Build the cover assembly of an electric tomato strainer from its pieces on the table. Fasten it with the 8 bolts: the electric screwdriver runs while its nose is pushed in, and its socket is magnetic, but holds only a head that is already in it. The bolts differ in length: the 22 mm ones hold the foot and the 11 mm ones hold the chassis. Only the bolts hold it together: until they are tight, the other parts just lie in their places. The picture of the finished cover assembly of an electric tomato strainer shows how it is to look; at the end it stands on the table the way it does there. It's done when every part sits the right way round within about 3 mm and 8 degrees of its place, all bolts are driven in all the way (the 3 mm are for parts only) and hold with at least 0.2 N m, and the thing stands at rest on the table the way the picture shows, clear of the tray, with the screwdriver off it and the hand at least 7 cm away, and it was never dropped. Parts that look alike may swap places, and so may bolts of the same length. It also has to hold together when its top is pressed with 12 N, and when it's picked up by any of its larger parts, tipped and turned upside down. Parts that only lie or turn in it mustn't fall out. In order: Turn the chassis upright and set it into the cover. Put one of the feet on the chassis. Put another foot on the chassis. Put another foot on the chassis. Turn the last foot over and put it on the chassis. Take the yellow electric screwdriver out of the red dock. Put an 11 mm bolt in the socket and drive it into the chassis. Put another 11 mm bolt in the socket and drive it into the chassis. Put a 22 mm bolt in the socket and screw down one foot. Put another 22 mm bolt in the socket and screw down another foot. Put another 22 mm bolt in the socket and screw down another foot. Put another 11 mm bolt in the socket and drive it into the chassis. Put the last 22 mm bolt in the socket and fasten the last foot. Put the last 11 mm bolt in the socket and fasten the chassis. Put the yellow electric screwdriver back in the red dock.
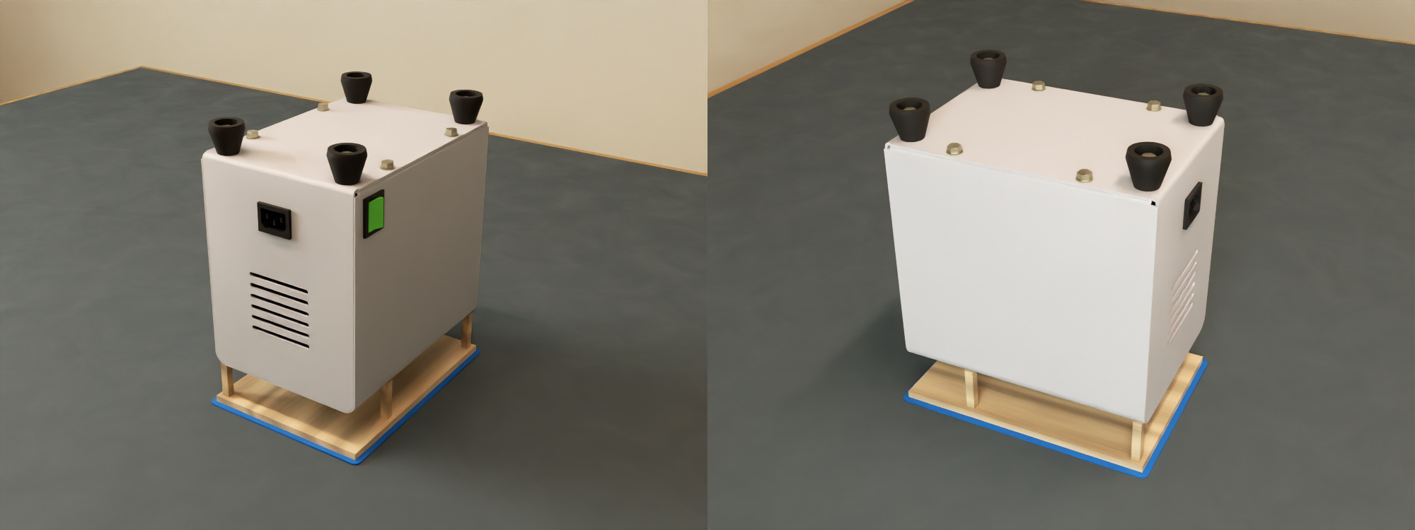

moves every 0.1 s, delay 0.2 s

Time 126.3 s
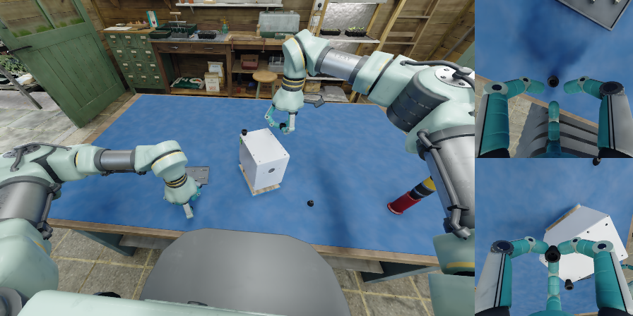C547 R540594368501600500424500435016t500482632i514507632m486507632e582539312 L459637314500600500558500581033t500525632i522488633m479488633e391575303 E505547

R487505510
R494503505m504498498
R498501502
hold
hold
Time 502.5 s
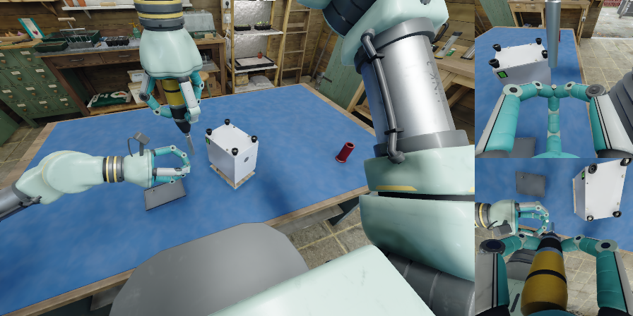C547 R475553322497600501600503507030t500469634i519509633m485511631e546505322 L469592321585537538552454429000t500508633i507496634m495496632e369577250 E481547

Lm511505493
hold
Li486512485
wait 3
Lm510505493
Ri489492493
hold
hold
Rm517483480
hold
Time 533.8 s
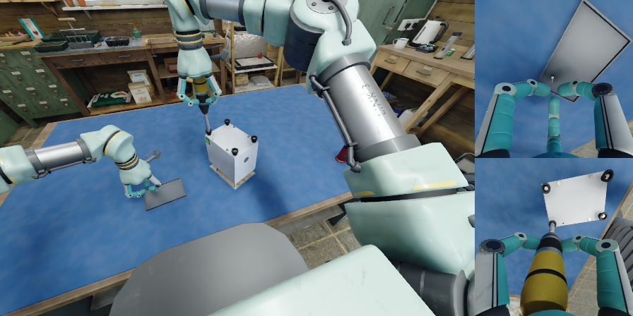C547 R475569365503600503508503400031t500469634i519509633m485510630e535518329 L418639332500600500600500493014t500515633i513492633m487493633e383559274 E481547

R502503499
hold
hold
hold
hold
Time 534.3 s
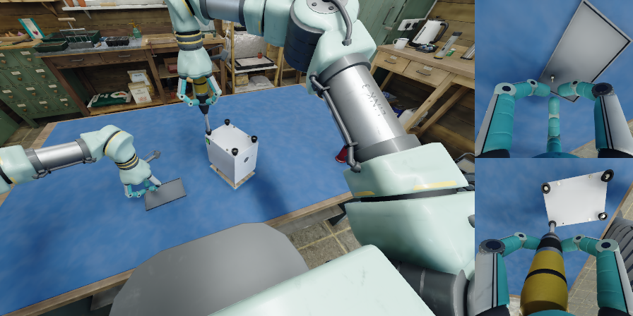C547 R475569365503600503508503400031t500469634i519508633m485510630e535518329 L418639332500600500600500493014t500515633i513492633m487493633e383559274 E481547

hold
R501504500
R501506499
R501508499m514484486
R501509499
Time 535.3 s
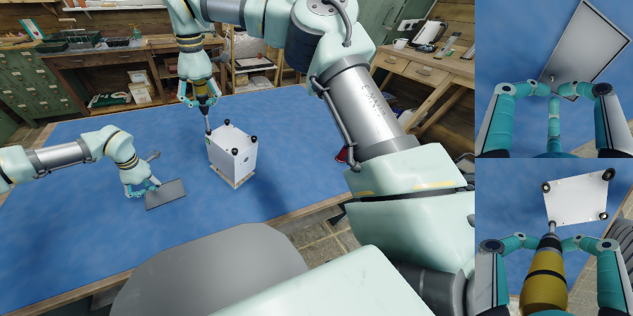C547 R475570366502600504507504400031t500469634i520508632m485510630e535519330 L418639332500600500600500493014t500515633i513492633m487493633e383559275 E481547

hold
hold
hold
hold
R501513500
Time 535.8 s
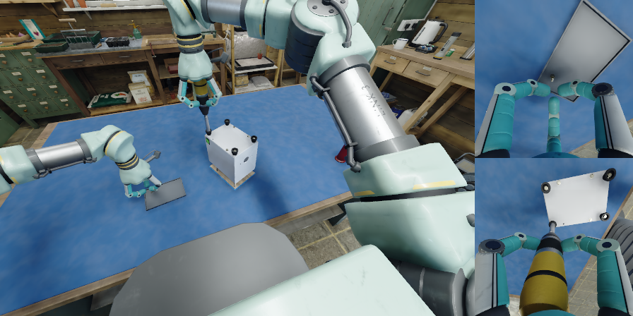C547 R475571366502600504507504400031t500469633i520508632m485511630e535519330 L418639332500600500600500493014t500515633i513492633m487493633e383560275 E481547

hold
hold
hold
hold
hold
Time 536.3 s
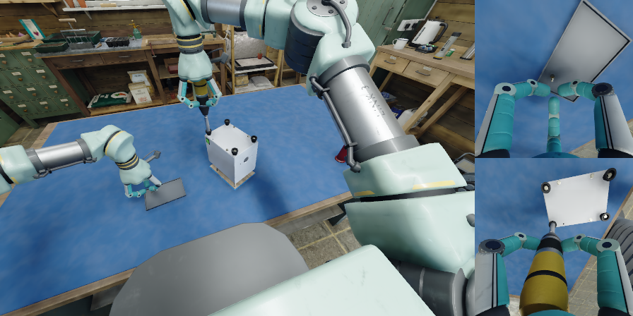C547 R475571366502600504507504400031t500469633i520508632m485511630e535519330 L418639332500600500600500493014t500515633i513492633m487493633e383560275 E481547

hold
hold
hold
hold
hold
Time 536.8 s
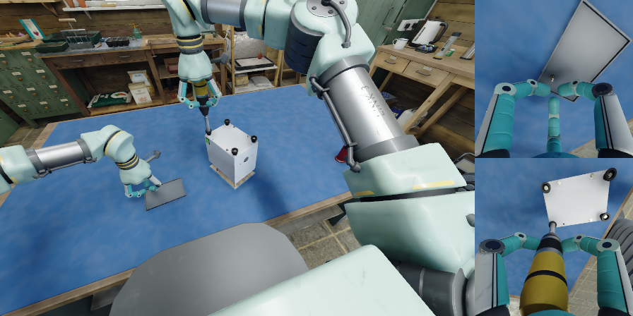C547 R475571366502600504507504400031t500469633i520509632m485511630e535520330 L418639332500600500600500493014t500515633i513492633m487493633e383560275 E481547

hold
hold
hold
hold
hold
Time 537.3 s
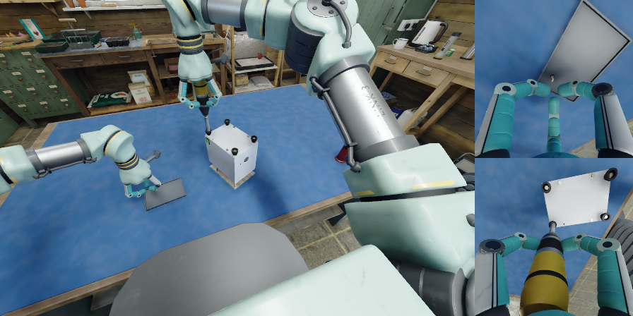C547 R475571366502600504508504400031t500469633i521508632m487512630e535520330 L418639332500600500600500493014t500515633i513492633m487493633e383559275 E481547

hold
hold
hold
hold
hold
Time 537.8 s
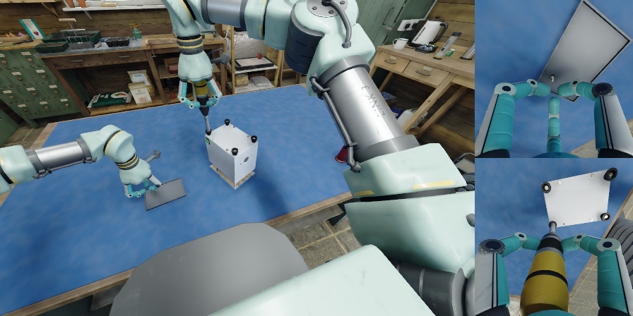C547 R475571366502600504508504400031t500469633i521508632m487512630e535520330 L418639332500600500600500493014t500515633i513492633m487493633e383559275 E481547

hold
hold
L501500500t500499500i499501500m501500500
L501503500500499500500
L501507500500497500500
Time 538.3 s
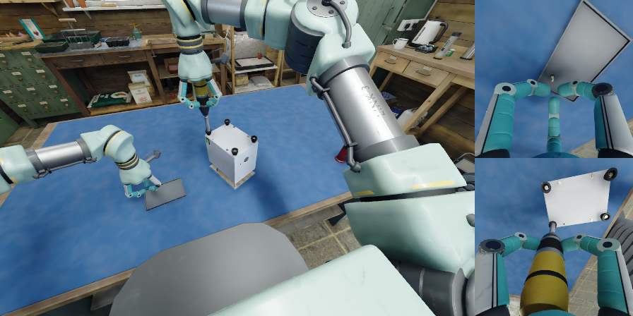C547 R475571366502600504508504400031t500469633i521508632m487512630e535520330 L418639332500600500600500493014t500515633i513492633m487493633e383559275 E481547

L500513500500494500500
L500516501500493500500
L500517501500494500500
L500514501
L500509500500498500500
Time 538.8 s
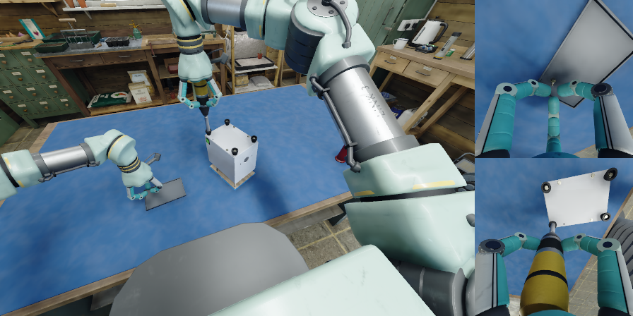C547 R475571366502600504508504400031t500469633i521508632m487512630e535520330 L417644332500600500600500499012t500514633i512493633m488493633e383562275 E481547

hold
hold
hold
hold
hold
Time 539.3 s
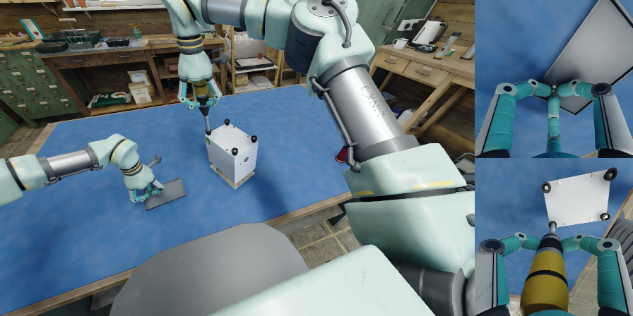C547 R475571366502600504508504400031t500469633i521508632m487512630e535520330 L417647332500600500600500501012t500514633i512493633m488493633e383565275 E481547

hold
hold
hold
L501500500
hold
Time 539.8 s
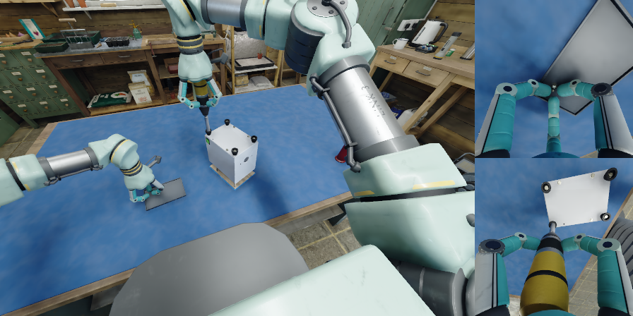C547 R475571366502600504508504400031t500469633i521508632m487512630e535520330 L417647332500600500600500501012t500514633i512493633m488493633e383565275 E481547

hold
L501501500t500497500i498501500m502502500
Lt500495500i495502500m504503500
Lt500495500m504503500
L501500500t500495500i496502500m505502500
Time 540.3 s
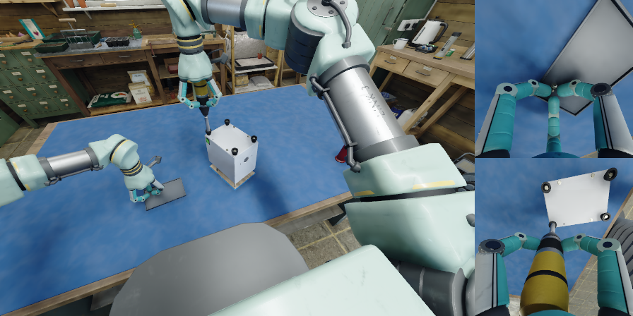C547 R475571366502600505508504400031t500469633i521508632m487512630e535520330 L417648332500600500600500501010t500513633i511494633m489493633e383565275 E481547

Lt500495500i496503500m505502500
Lt500499500i500501500m505502500
Lt500498498i496503497m503502497
Lt500497496i495503495m504503495
Lt500495497i493504496m505503496
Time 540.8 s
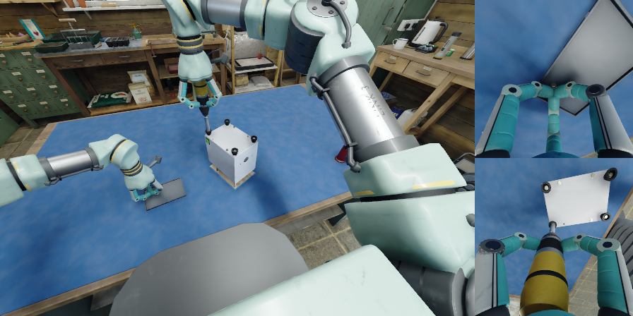C547 R475571366502600505508504400031t500469633i521508632m487512630e535520330 L417648332500600500600500501000t500508634i508495633m494496634e383565275 E481547

hold
Li494504497
hold
Li494504496
hold
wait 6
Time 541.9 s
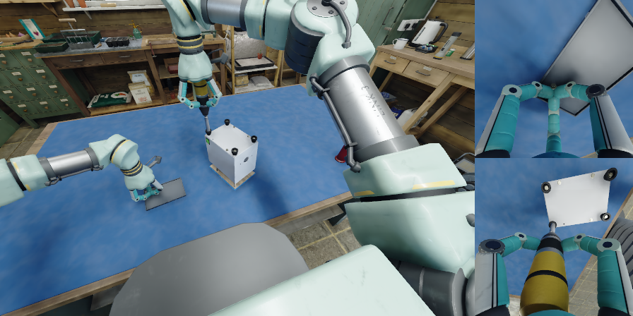C547 R475571366502600505508504400031t500469633i521508632m487512630e535520330 L417648332500600500600500501000t500508633i507495633m494497633e383565275 E481547

hold
hold
hold
hold
hold
hold
hold
Li494505495
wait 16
R502510499 L501498500
R502508499 L501496500
R502504499 L501487500t500496498
R502499499 L502476500
R502495499 L509463497503503495500
R502491498i479491486m514488489 L517452494506506489500
R502488498 L526448488510510481500
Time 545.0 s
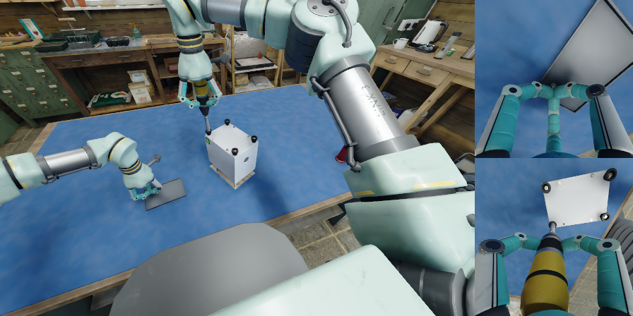C547 R475571365502600504508504400031t500469633i520508633m487512630e535519329 L417644332500600499600500501000t500508633i507495633m494497633e383563275 E481547

R501485497 L532449485514513474500
R501474496500499500500i480490484m515487487 L535454483518516470500
R501465493500496500500 L535459484521517468500
R501462485500487500500 L535463486523516468500
R501464475500475500500 L535466488524515468500
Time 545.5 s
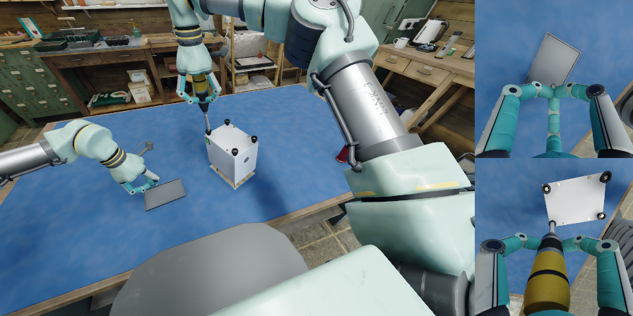C547 R475566365503600503508503400030t500470634i519510634m486512631e534516327 L428625328528595513596474485000t500508633i507495633m494497633e373559261 E481547

R501470467500465500500m516488487 L536468489526514469500e488533465
R502476464500460501500i481489485 L537469488528512469500
R503482464499459501500 L541469488529510470500
R503485466499459501500 L544468488529509471500
R503487466500459500500 L546468491527507474500
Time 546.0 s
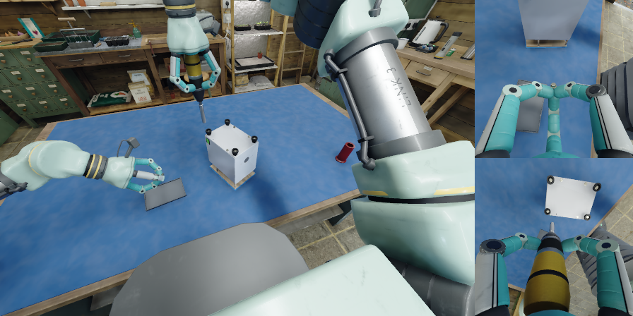C547 R475553356502600504542503409030t500470634i519509633m486512631e537507322 L445610323570565531570448451000t500508633i507495633m494497633e366571245 E481547

R502490467500459500500 L545470493523504478500
R502492466500458500500 L540475497516502485500
R502493464500458500500 L535481499509501491500
R502495461500459501500i481488484 L525487501
R501498459500460501500 L518492501
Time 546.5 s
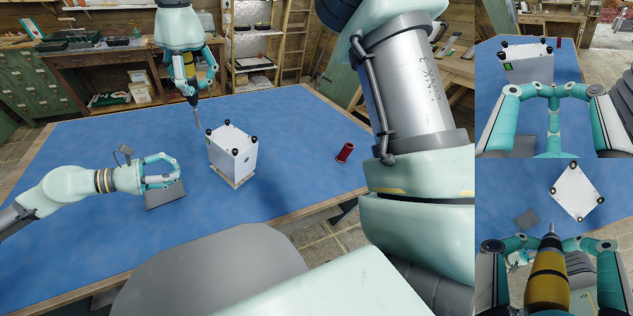C547 R475549342500600504586502450030t500470634i519509634m486512631e542503320 L463596320589524540546450427000t500508633i507495633m494497633e369588241 E481547

R501505460500466500500 L510496500501500499500
R501512465501475500500
R501515475500485500500
R501512486
R502507494 L502498500
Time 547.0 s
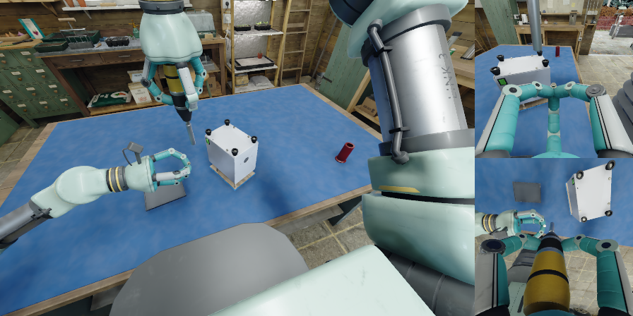C547 R475550326498600504600502501030t500470634i520509633m486512631e546501320 L469593321590519540544451425000t500508633i507495633m494497633e371589245 E481547

Rm516488486
hold
hold
hold
L501499499
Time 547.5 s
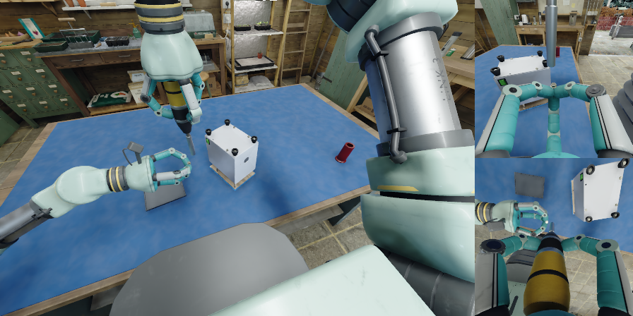C547 R475554322498600503600502507030t500470634i520509633m487512631e547503321 L470593321590519540544451425000t500508633i507495633m494497633e371589245 E481547

Rt500516491
hold
hold
hold
hold
Ri481488484
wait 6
Rt500516492 Li494505494
R500498498
R499500498
R496502497
R494506496
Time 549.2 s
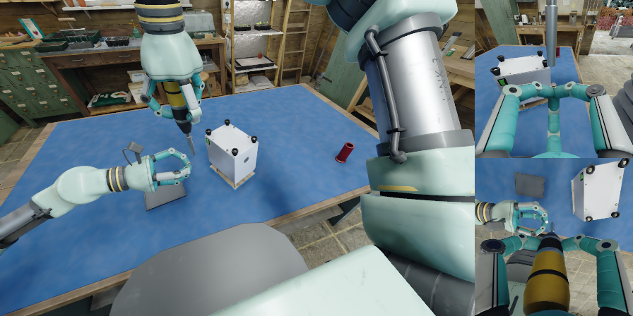C547 R475554322498600503600502507030t500470634i520509633m487512631e546503321 L470593321590519540544451425000t500508633i507495633m494497633e371589245 E481547

R493508494499500500500
R493510494
R495509495
R497508497500500499500 L502498499
R499505498i481488484
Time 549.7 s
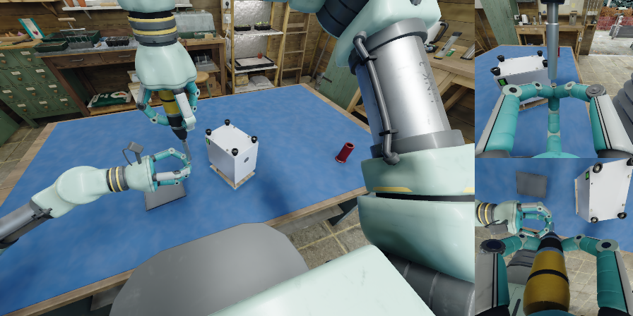C547 R472558321498600502600502507030t500470634i520509633m487512631e544505322 L470593321590519540544451425000t500508633i507495633m494497633e371589245 E481547

R501502499500500500500
R501501499500504500500 Lt500497498
R501500499500511501500 Li494506494
R501499498500518500500
R501499498500522500500
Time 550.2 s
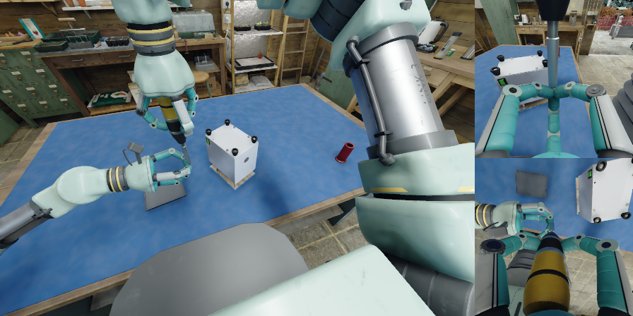C547 R471560320499600502600501505030t500470634i520509633m487512631e542506323 L470593321590519540544451425000t500508633i507495633m494496633e371589245 E481547

R501499497500523500500
R501499497500524500500 L501498499
R500499497500524500500
R500498497500524500500
R500498498500523500500i481488484
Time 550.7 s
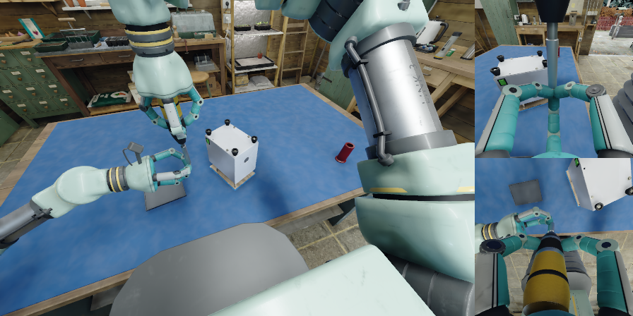C547 R471560320499600502596501473030t500470634i520508633m487512631e541507323 L470593321590519540544451425000t500508633i507495633m494496633e371589245 E481547

R500498498500523501500
R500498498501523501500e497505502
R501499498501524500500
R501499498500524500500
R500498498500524500500
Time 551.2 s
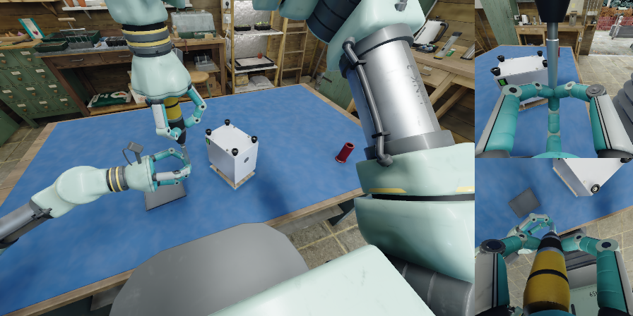C547 R470560319499600503582502442030t500470634i520508633m487512631e541507323 L470592321590519540544451425000t500508633i507495633m494496633e371589245 E481547

R500498498500523500500m515488485
R500498498500523500500
R500498499500524500500
R500498499500524500500
R500498499500524500500
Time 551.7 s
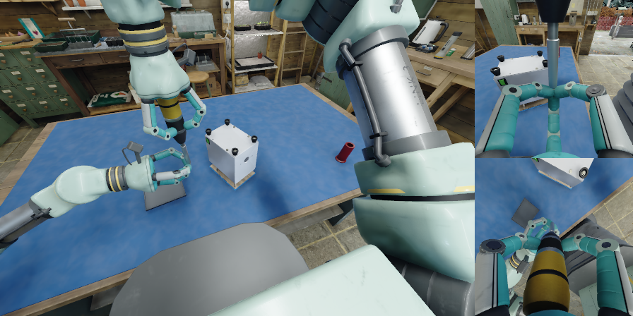C547 R470560319501600503557502418030t500470634i520508633m487512631e539507323 L470592321590519540544451425000t500508633i507495633m494496633e371589245 E481547

R500498499500523500500i481487484
R500498499500523500500
R500498499500524500500
R500498499501524500500
R500498499501524501500
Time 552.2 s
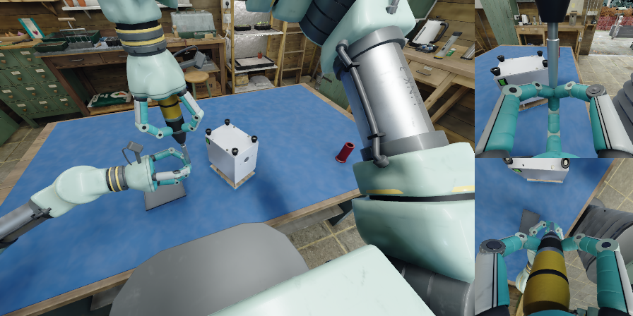C547 R469560319501600502525502403030t500470634i520508633m487512631e538508323 L470592321590519540544451425000t500508633i507495633m494497633e371589245 E481547

R501498499501517501500
R502498499500504500500
R503498500500493500500
R503498499500487500500 Lt500497499
R503497499500487500500
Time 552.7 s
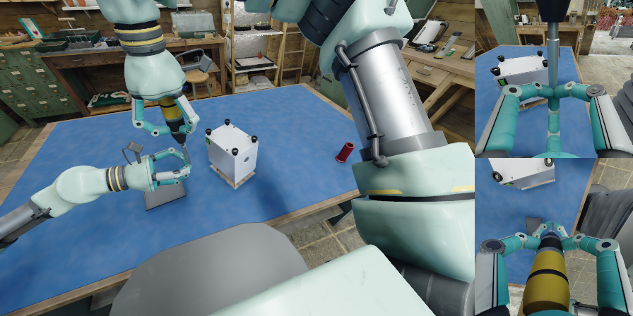C547 R469560319501600502503502400030t500470634i520508633m487512631e538508323 L470592321590519540544451425000t500508633i507495633m494497633e371589245 E481547

hold
R502496499
hold
hold
hold
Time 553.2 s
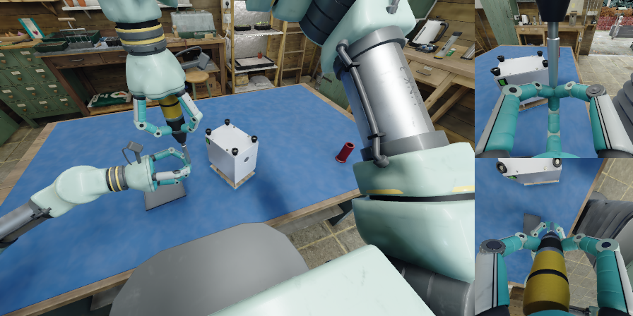C547 R469560319501600502516502401030t500470634i520508633m487512631e538508323 L470592321590519540544451425000t500508633i507495633m494497633e371589245 E481547

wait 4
R501498499
R501499499
R501500499
R502500499500499500500m515487485
R502500499500493500500
R503499499500486500500
R503499499500480500500
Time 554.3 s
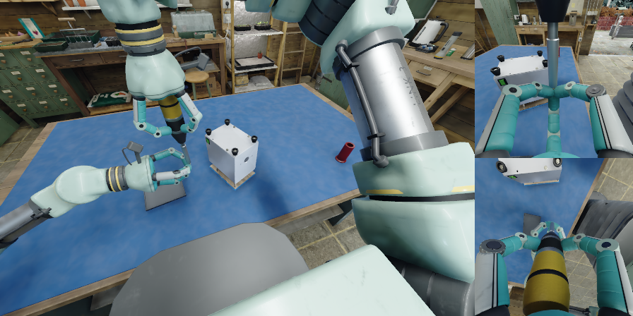C547 R469560319502600502516502401030t500470634i520508633m487512631e538508323 L470592321590519540544451425000t500508633i507495633m494497633e371589245 E481547

R503499498500477500500
R503499499500476500500
R503499499500476500500t500516493
R503498500500477501500
R504498499500477501500
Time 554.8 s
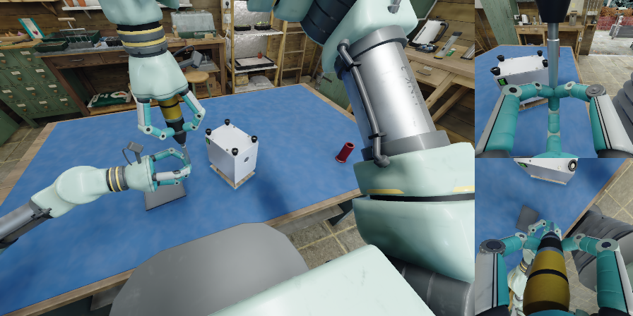C547 R470560319501600502541502409030t500470634i520508633m487512631e539507323 L470592321590519540544451425000t500508633i507495633m494497633e371589245 E481547

R503498500500476500500t500516492
R503498500501476500500
R502498500501476500500
R502498500500477500500
R503498500500477500500
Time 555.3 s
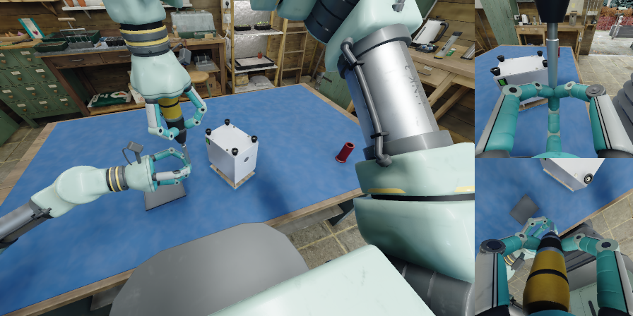C547 R470560319500600503572502431030t500470634i520508633m487512631e540507323 L470592321590519540544451425000t500508633i507495633m494497633e371589245 E481547

R503498500500477500500
R503498500500476500500
R503499500500476500500
R502499500500476501500
R502499500500476501500
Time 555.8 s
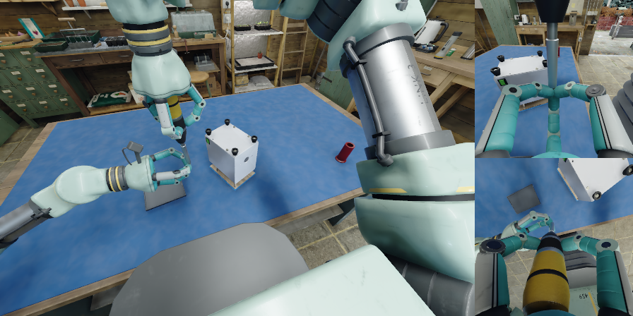C547 R471560320500600503591501460030t500470634i520508633m487512631e541507323 L470592321590519540544451425000t500508633i507495633m494497633e371589245 E481547

R502499500500476500500
R503499500500477500500
R503498500500477500500
R502499500500478500500
R502499500500487500500
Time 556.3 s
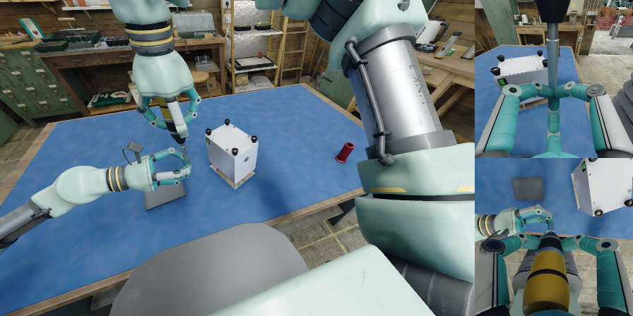C547 R471560320499600502600501493030t500469634i520508633m487512631e542507323 L470592321590519540544451425000t500508633i507495633m494497633e371589245 E481547

R502499499500500500500
R502499499500510500500
R502498498500515500500
R501497499500512500500
R501496499
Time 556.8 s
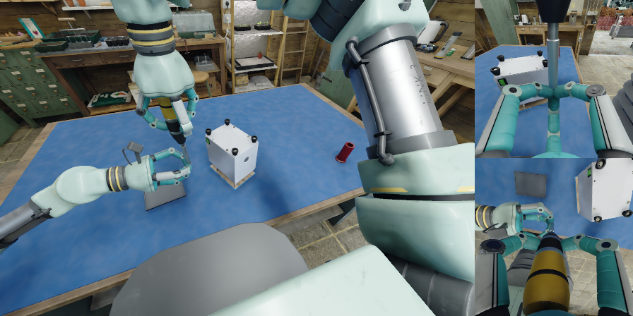C547 R471560320499600502600501502030t500469634i520508633m487512631e542507323 L470592321590519540544451425000t500508633i507495633m494496633e371589245 E481547

Rt500516493
Ri481487483
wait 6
R502497499
R502494499 Li493505493
R504490500500498501500
